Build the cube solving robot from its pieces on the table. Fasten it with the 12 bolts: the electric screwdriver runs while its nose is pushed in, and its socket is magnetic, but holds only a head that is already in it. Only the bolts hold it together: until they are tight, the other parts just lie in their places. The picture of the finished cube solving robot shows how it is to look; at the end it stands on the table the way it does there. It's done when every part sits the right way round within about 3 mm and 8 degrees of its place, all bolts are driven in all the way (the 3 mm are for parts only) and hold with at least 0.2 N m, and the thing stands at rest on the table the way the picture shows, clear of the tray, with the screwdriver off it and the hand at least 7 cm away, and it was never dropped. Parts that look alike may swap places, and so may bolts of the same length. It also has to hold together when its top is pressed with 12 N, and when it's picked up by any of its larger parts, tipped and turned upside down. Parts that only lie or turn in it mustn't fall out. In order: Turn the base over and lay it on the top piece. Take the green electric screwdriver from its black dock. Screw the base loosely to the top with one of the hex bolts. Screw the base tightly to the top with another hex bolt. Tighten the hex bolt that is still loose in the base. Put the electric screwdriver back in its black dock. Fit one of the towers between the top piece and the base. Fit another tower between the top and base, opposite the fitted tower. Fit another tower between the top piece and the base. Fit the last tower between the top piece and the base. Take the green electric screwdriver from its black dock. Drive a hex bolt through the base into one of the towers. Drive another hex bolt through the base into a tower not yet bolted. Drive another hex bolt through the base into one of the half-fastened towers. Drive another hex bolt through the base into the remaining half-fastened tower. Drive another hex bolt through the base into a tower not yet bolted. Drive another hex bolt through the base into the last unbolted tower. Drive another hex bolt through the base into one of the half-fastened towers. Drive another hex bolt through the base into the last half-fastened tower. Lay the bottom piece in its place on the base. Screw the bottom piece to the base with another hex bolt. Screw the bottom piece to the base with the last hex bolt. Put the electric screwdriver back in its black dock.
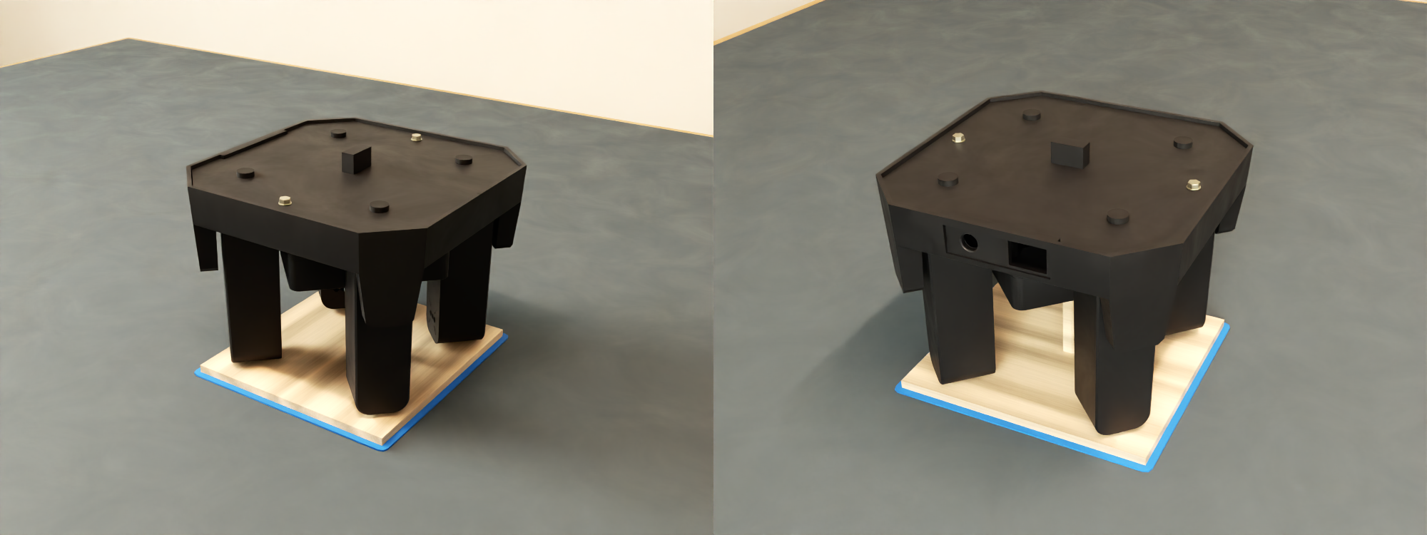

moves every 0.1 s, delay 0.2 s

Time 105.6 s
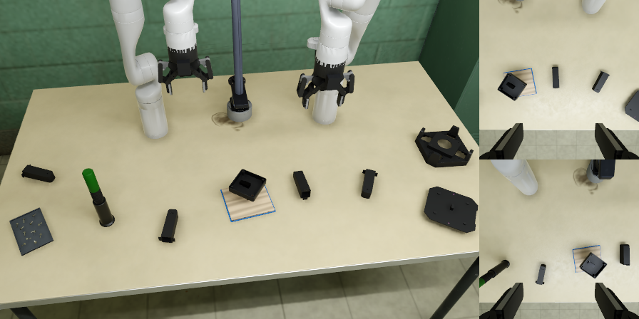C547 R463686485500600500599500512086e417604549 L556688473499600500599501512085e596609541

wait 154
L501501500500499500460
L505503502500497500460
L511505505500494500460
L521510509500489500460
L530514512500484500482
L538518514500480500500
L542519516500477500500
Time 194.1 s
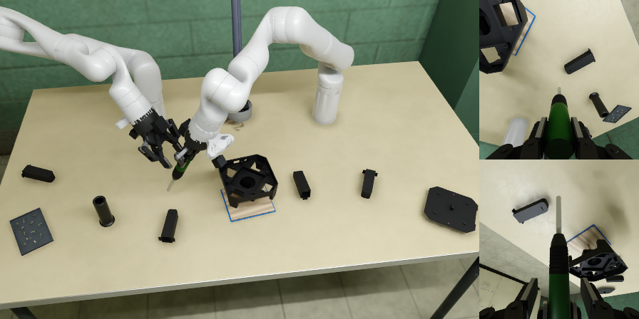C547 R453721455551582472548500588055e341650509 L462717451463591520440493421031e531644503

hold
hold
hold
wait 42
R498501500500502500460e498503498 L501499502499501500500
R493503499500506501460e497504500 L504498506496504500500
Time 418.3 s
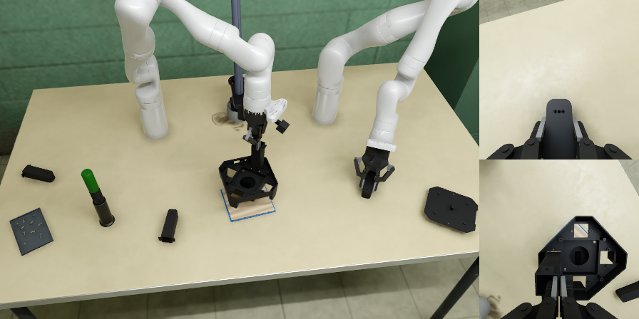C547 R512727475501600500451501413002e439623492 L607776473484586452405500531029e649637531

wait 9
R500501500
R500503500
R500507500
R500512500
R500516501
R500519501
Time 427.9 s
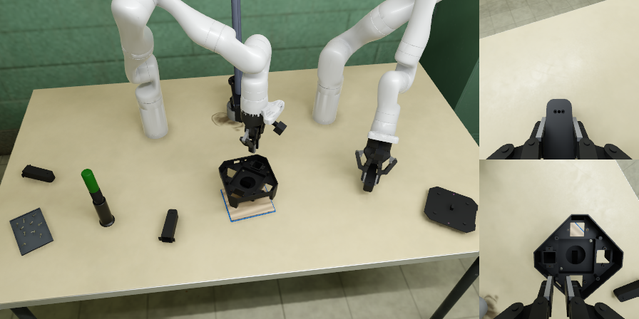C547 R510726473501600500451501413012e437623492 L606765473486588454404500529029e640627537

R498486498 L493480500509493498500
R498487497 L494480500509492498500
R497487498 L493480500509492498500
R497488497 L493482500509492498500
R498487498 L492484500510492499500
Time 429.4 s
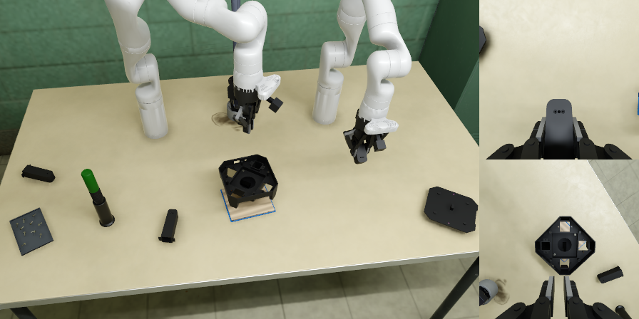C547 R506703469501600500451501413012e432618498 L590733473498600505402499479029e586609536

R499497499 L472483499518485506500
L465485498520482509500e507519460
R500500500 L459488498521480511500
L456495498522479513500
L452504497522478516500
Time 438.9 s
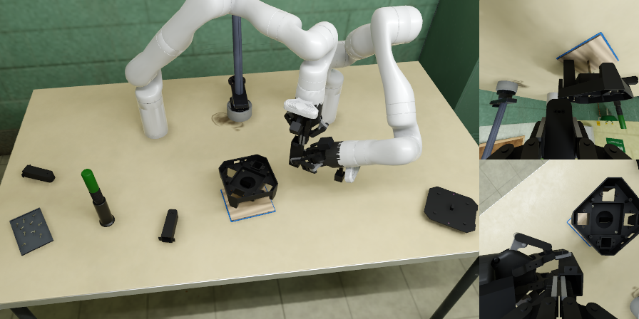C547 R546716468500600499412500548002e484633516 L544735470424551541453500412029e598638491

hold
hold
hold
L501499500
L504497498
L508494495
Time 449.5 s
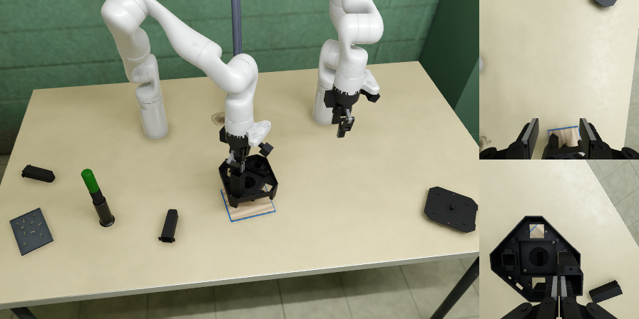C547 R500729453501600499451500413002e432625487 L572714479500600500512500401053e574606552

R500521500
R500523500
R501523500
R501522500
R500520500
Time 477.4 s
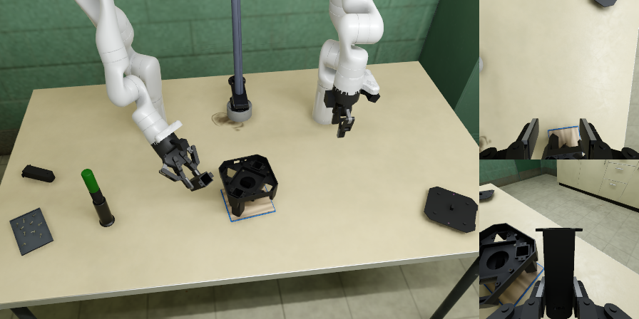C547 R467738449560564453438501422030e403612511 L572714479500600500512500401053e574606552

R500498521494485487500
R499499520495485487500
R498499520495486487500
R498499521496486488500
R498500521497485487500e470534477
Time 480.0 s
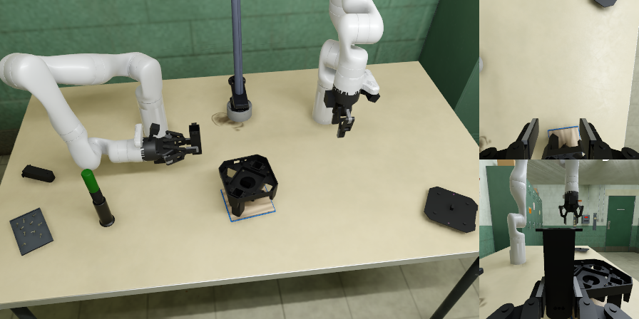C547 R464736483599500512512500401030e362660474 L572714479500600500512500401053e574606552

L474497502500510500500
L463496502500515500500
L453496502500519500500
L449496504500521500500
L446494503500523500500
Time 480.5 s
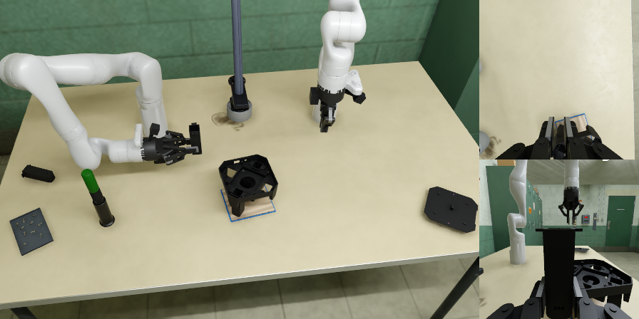C547 R464736483599500512512500401030e362660474 L559712479501600500494500400013e573606552

L445493502500523500500
L444493503500522501500e478505491
L443495503500522501500
L444495503500523500500
L445495503500523500500
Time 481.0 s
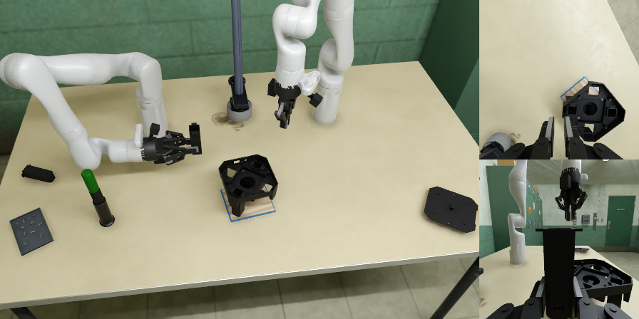C547 R464736483599500512512500401030e363660474 L530709480500600500454500411013e565608549

L445494503500522500500
L444494503500522501500
L444495503501522501500
L445496503500522500500
L446496503500523500500
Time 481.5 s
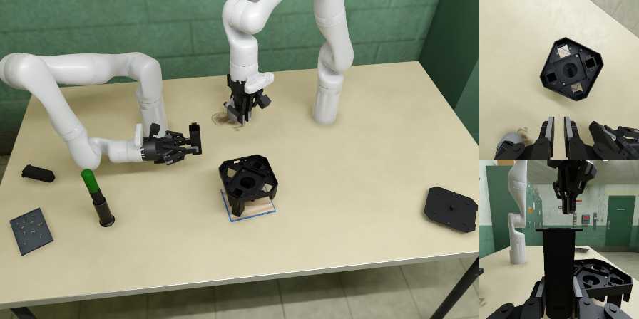C547 R464736483599500512512500401030e363660474 L500706481500600500421500438013e551612542

L446496503500523501500
L449497502500521500500
L453499503500519500500
L463503502500515501500
L474506500500510501500
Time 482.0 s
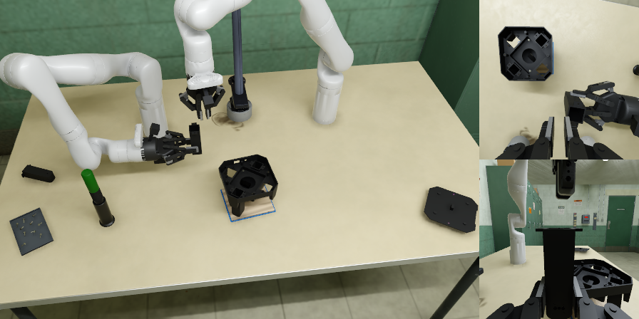C547 R464736483599500512512500401030e363660474 L472704483501600500403501475013e534623533

L486507499500505500500
L494507500500502500500
hold
hold
hold
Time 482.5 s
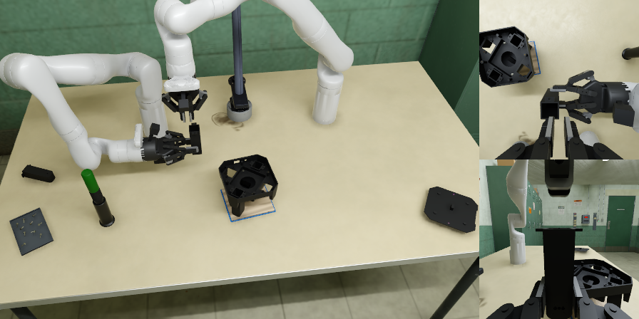C547 R464736483599500512512500401030e362660474 L462707483501600500401501488013e525631529

hold
hold
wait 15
L500501500
L500503500
L500505500
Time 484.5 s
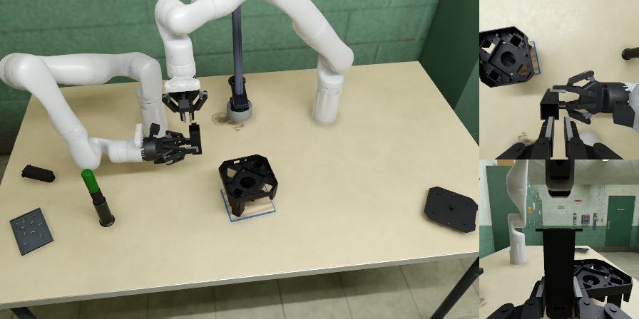C547 R464736483599500512512500401030e362660474 L462706483500600500401500488013e525631529

L501509500
L501512501
L501514501500500499500
L500513500
L500512500
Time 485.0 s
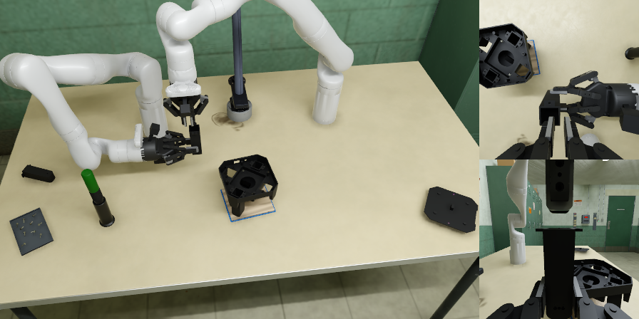C547 R464736483599500512512500401030e362660474 L462711483501600500401501488013e525630529

L500509500
L500506500
L500504500
hold
hold
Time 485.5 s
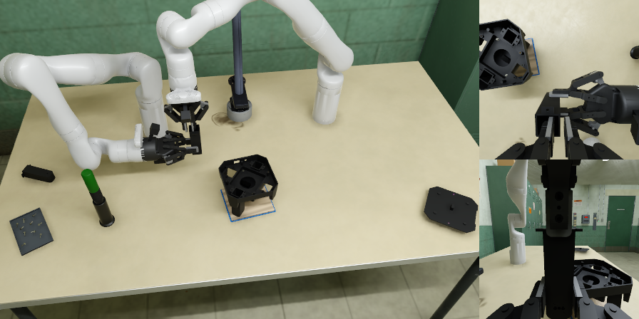C547 R464736483599500512512500401030e362660474 L462716483501600500401501488013e525631529

hold
L500499500500500500487
hold
hold
hold
hold
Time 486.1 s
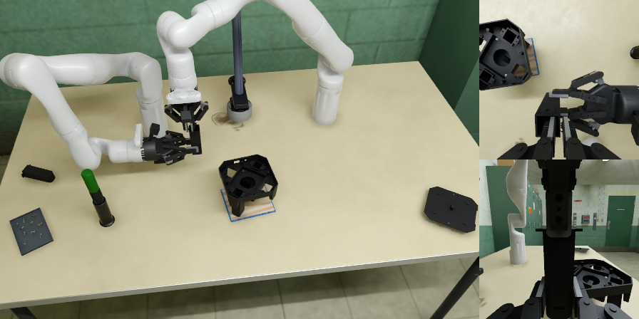C547 R464736483599500512512500401030e362660474 L462716483501600500401501488002e525631529

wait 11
R500500500500500500523
hold
hold
hold
L500500500
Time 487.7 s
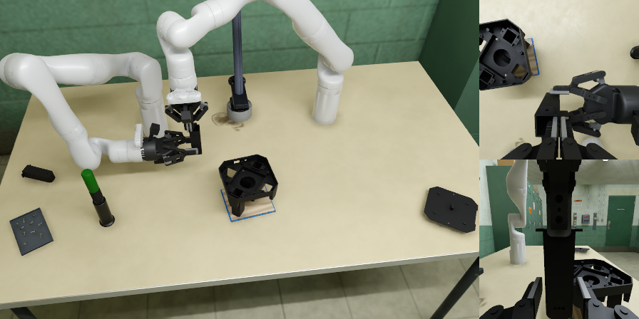C547 R464736483599500512512500401053e363660474 L462716483501600500401501488002e525631529

hold
R499500500
R497500500
R493500500
R487500499
R481500499
R479500498
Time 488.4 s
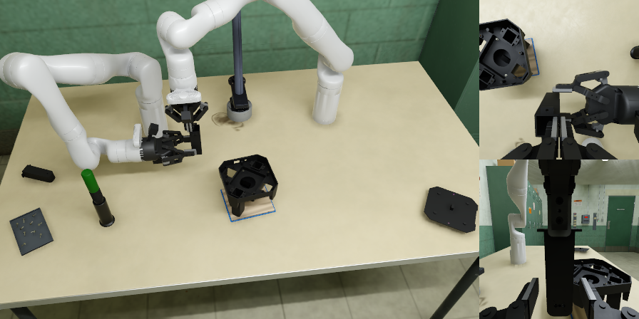C547 R463736483599500512512500401053e362660475 L462716483501600500401501488002e525631529

R480499498
R486499498
R491500499
R496500500
hold
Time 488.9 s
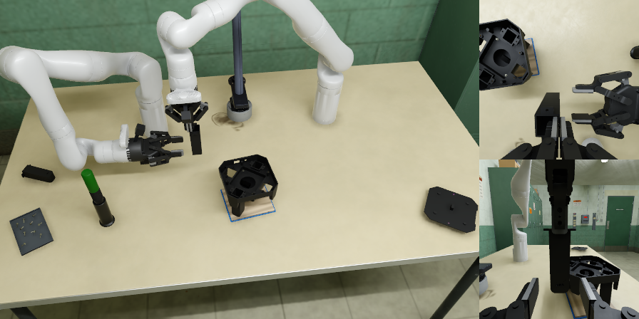C547 R453736482599501512512500401053e358658479 L462716483501600500401501488002e525631529

hold
hold
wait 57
R500500500500500500503
R497499498500500504500 L504500498500501500500
R492498496499500509500 L509501495500503500500
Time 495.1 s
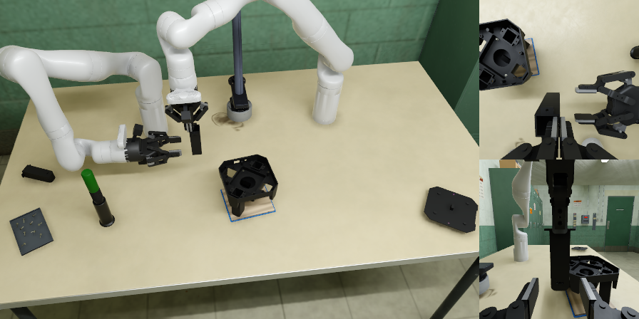C547 R452736482599500512512500401053e358658479 L462716483501600500401501488002e525631529

R486496494498500516500 L519500490500506500500
R480495492498500523500 L527499487500509500500
R476493489497500529500 L533499483500511501500
R473493487497499532500 L535499483500512500500
R472493487497499533500 L537500482500512500500
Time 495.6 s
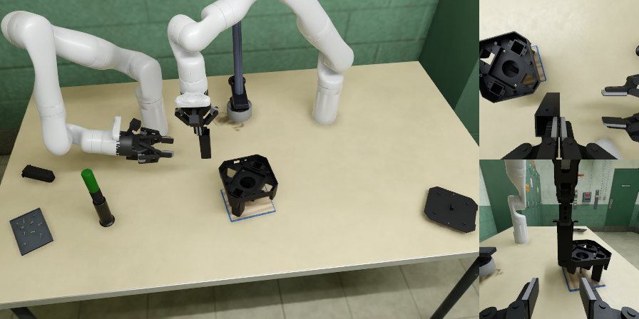C547 R445734479595528511512500401053e368640488 L472716478501600499400501499002e530628528

R471494488497500533500 L537500483500512500500
R472493488497500533500 L538499482500512500500
R473492488497500533500e555474541 L539499482500513500500
R474492489497499532500e551481536 L541498480500513500500
R474492490496499530500e541487532 L538499482501512500500
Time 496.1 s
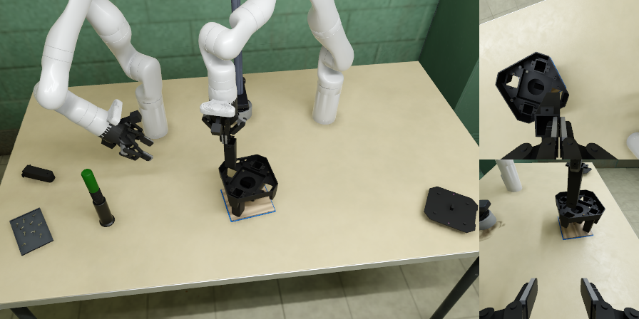C547 R430731472563577508511501401056e398613513 L492716469501600499402501522002e543622526

R474492491496498529500 L533500485500511500500
R474492492497497527500e523494523 L530502487500510500500
R477496495497494521500 L523502489500507500500
R480500499498491515500 L516504492500505500500
R481503502499489511500 L511505494500504499500
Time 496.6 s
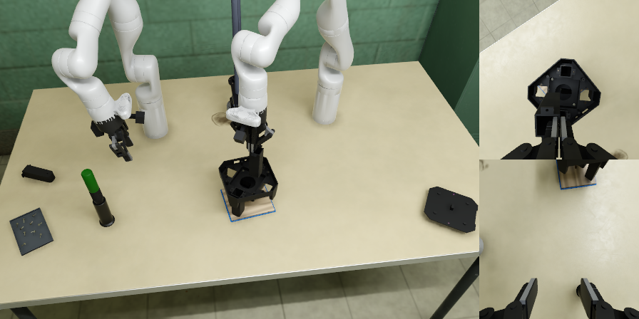C547 R416726468518598503514500401056e417606530 L510717461500600499409501542002e554618524

R482503502498488510500e508499504 L512505494500504499500
R482505506499485507500 L509506496
R482507509499483503500e505500502 L505507498500501500500
R481509510500482502500 L503507498500501500500
R483509509500481501500 L503506498
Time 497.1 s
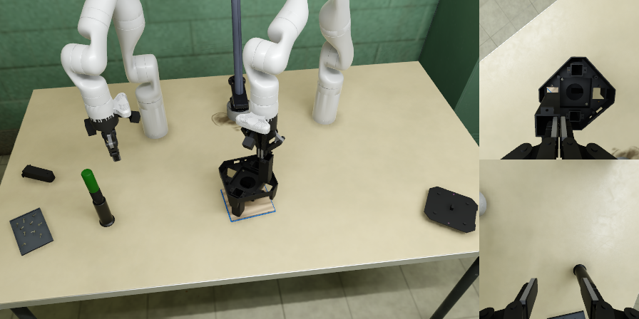C547 R406728469501600501537500407056e420605533 L516719458501600500412501547002e557618522

R483509510500481501500 L501505499
R483509510500482501500 L500503500
R484508510500482500500 L500503500
R484508510500483500500 L500502500
R484508510500483500500
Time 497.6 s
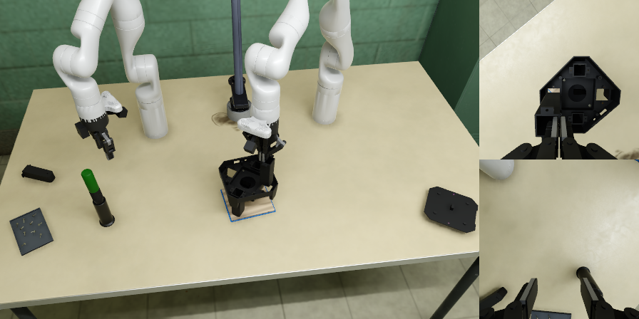C547 R396732474500600500566500425056e420605533 L517722458501600500412501548002e557619521

R483508509500482501500
R483508509500482501500
R484508509500483500500
R484507509500483500500
R485508509500483500500
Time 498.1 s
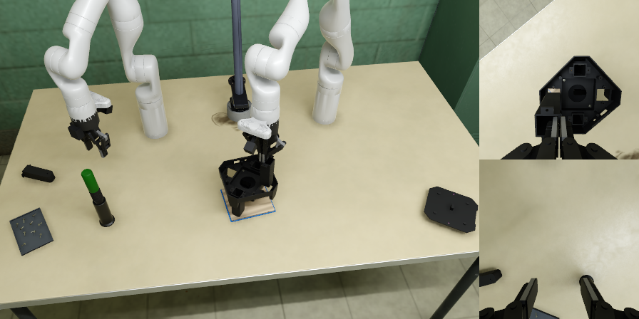C547 R387737479500600500587500451056e418606531 L517723458501600500412501548002e557619521

R484508508500483501500
R484509509500483501500
R484508509500483500500
R484508509500483500500
R484507510500483500500
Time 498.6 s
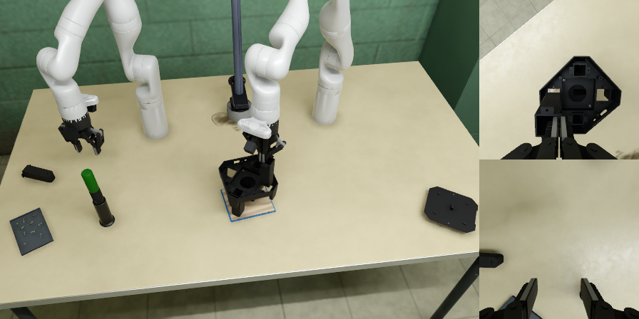C547 R379741483500600500598500481056e415606528 L517723458501600500412501548002e557619521

R485508510500483500500
R485508509500483501500
R485508510500483501500
R484508510500483500500
R484508510500483500500
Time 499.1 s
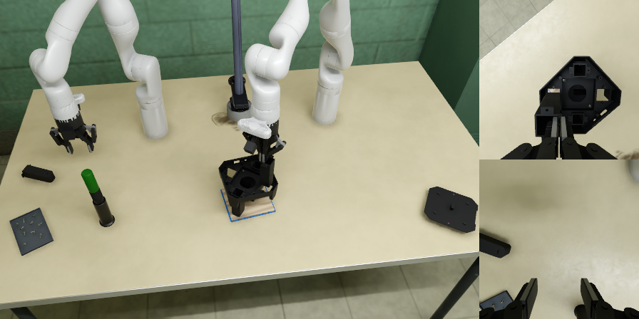C547 R371746488500600500599500514056e410607525 L517723458501600500412501548002e557619521

R484508509499482501500
R483508510500482500500
R483508510500482500500
R482507510500482500500
R482508510500482500500
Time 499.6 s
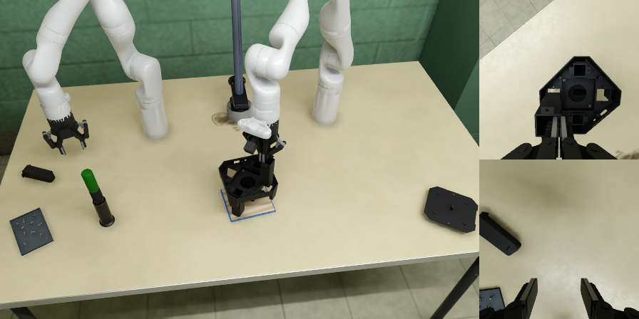C547 R362750493500600499589500545056e404609522 L517723458501600500412501548002e557619521

R482508510500482500500
R483508511500481501500
R482509511499481501500
R482509510499481500500
R482509511500480500500
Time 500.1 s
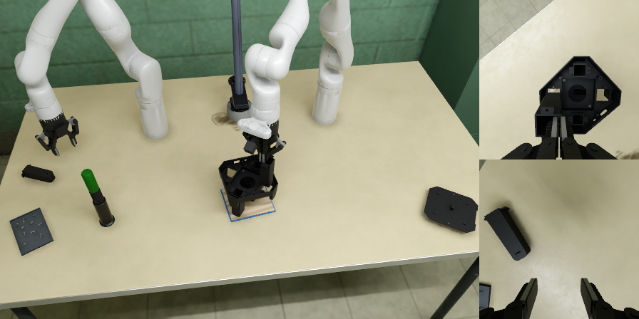C547 R352754498500600499568500573056e395611520 L517723458501600500412501548002e557619521

R481509511500479500500
R481510511500480500500
R485507508500484500500e486505500
R490505506500489500500e493504496
R495502503500494501500
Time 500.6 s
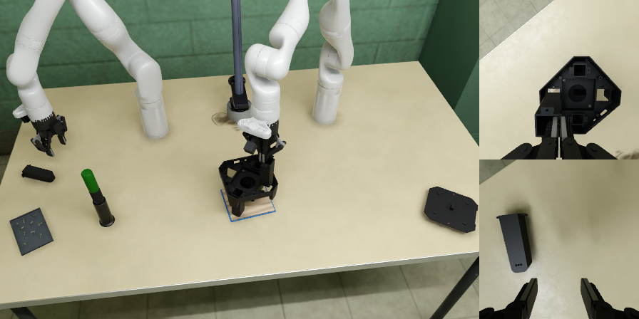C547 R342760503501600499537500593056e383614521 L517723458501600500412501548002e557619521

R499501501
R501500500500500500500
hold
hold
R500500500
hold
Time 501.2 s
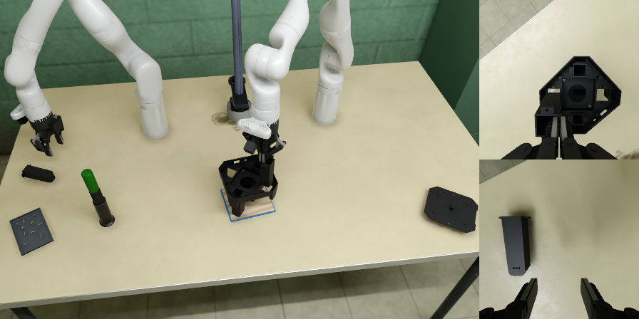C547 R341760505501600499529500596056e382615521 L517723458501600500412501548002e557619521

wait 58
R498501498 L500501500
R496502494 L500502499
R493504487 L500504499
R490505482500499500500e494508484 L500505500
R486506478e494510477 L500506500
R483507475500499501500 L500506500
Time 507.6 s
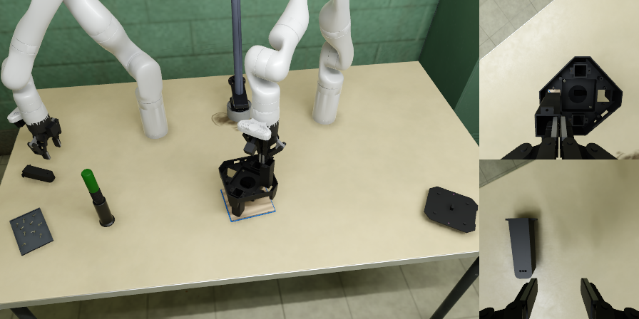C547 R339762501501600499529500596056e380616518 L517724457501600500412501548002e557619520

R484510475 L500505500
R488514479 L500504500
R493517486
R497518493 L500502500
R499517499 L500501500
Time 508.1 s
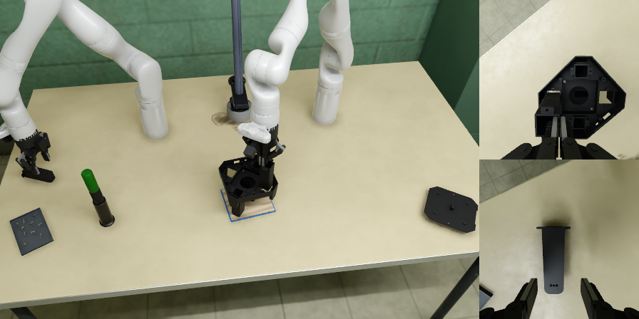C547 R331767489500600500528500596056e375623507 L517726457501600500412501548002e556620520

R499515500 L501502500
R500512500 L500502501
R501508500500499500500 L500502501
L500502500
hold
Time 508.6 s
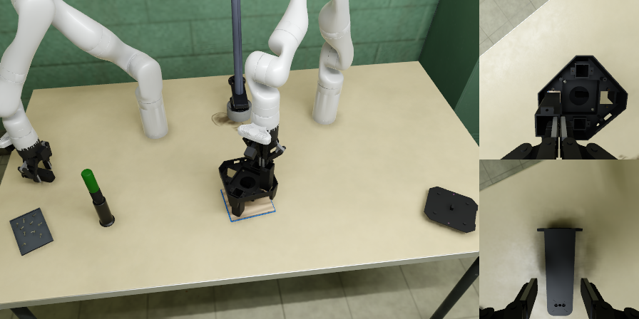C547 R331775488500600500528500596056e370628503 L517727457501600500412501548002e556620519

hold
R500500500500500500460 L500500500499500500500
R500500500500500500460
R500500500500500500460
R500500500500500500460
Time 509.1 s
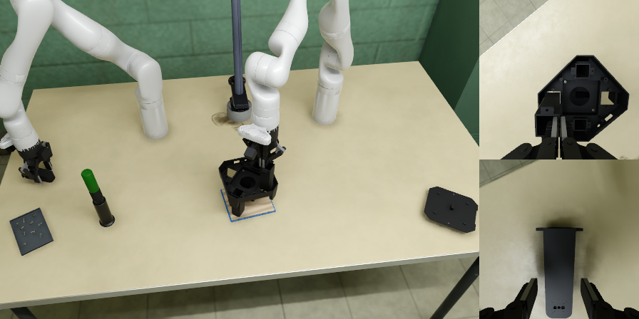C547 R331776488500600500527500596056e369628503 L517728457501600499412501548002e556620519

R500500500500500500469
hold
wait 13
L500503500
L499507500e496502500
L499512500
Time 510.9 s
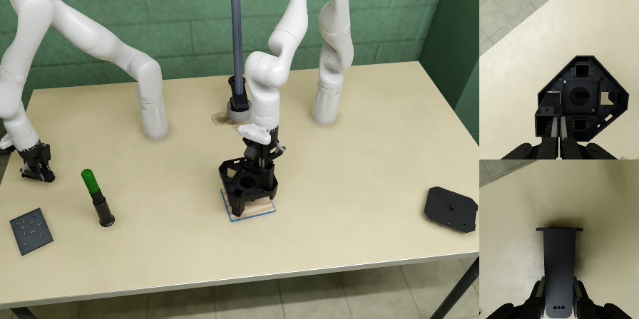C547 R331776488500600500527500596030e369628503 L517728457501600499412501548002e556620520

L500516500
L501519500
L501521500
L500522499
L499524499
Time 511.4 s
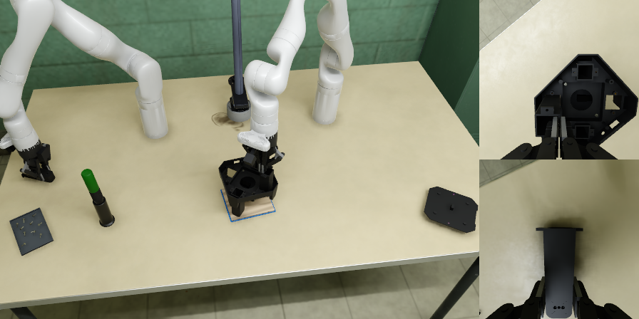C547 R331776488500600500527500596030e369628503 L517735457501600499412501548002e554621518

L500523500
L500519500
L500516499
L499512499
L499508499
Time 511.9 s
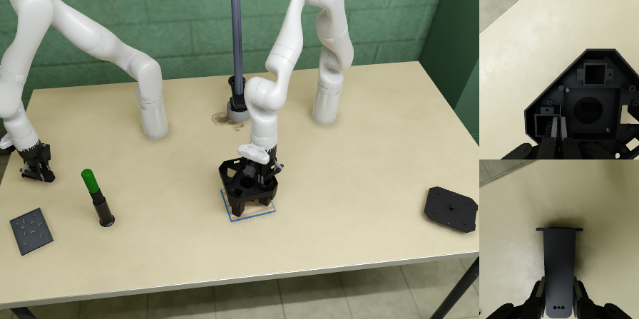C547 R331776488500600500527500596030e369628503 L517747457501600499412501548002e552625514

L500506499
L500504499
L500502499
hold
L500502500500501500514
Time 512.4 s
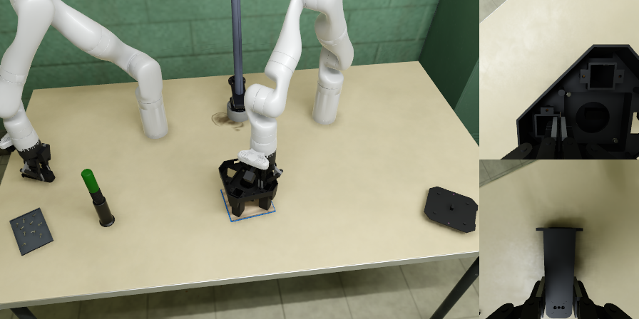C547 R331776488500600500527500596030e369628503 L517751457501600499412501548002e551626512

L500502500500501500504
hold
hold
hold
hold
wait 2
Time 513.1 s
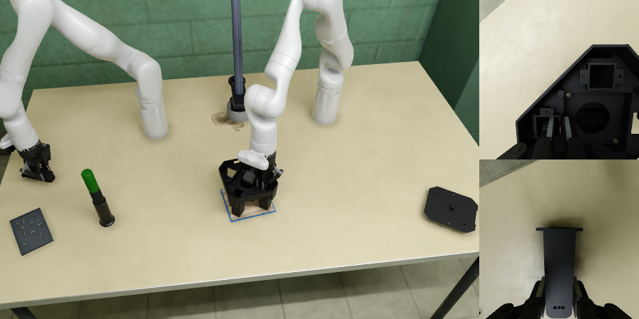C547 R331776488500600500527500596030e369628503 L517752457501600499413501549010e551626512

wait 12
L500500500
L500498500
L500494500
L500489500
L500482500
L500479501
L500476500
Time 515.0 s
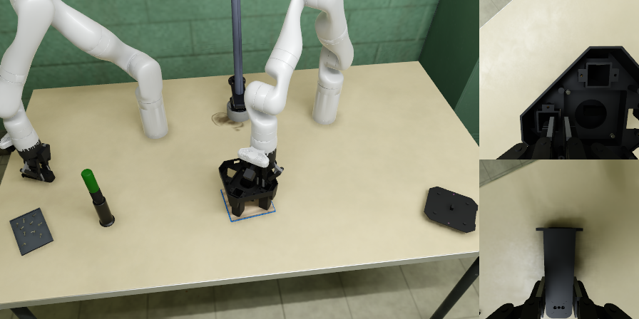C547 R331776488500600500527500596030e369628503 L517748457501600499413501549010e551625513

L500477500
L500482501
L499488500
L499495500
hold
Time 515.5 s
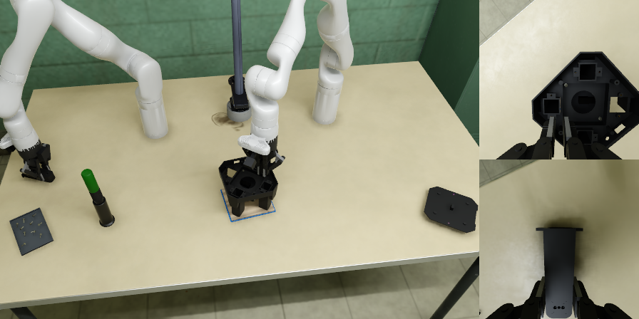C547 R331776488500600500527500596030e369628503 L517737458501600499413501549010e554622517

L499500500
hold
hold
hold
hold
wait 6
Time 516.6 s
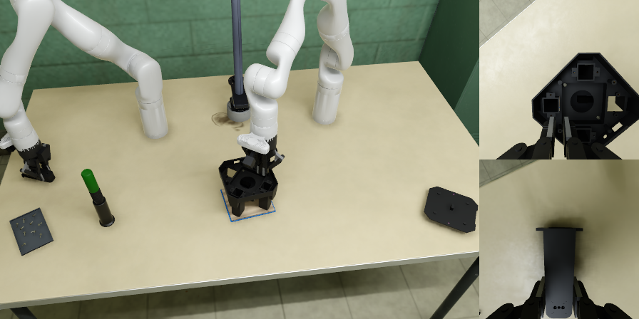C547 R331776488500600500527500596030e369628503 L517736458501600499413501549010e554622517

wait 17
R500498500 L500498501500500500505
R500495500 L499495501
R499489500 L498491502
R500483500 L495485505
R503477499500503500500 L493479507500500500497
R508472497500508500500e528486499 L492475507
R517472495500515500500e537486492 L492474507
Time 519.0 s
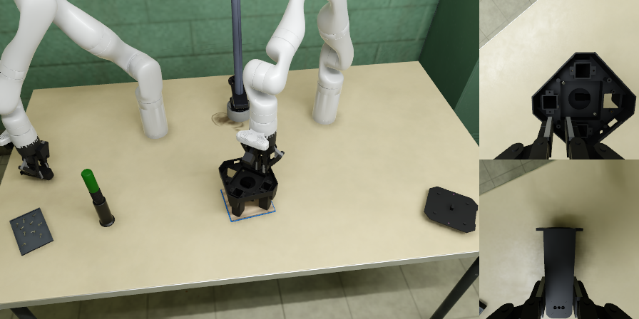C547 R331771488500600500527500596030e372626505 L516733459501600499413501549015e554621519

R527475491501523500500e546489485 L491473507
R532480489501527500500e548492481 L492475507
R529485490501525500500e542495485 L495481506
R526489492500523500500 L494484506
R525491493500522500500 L495485506
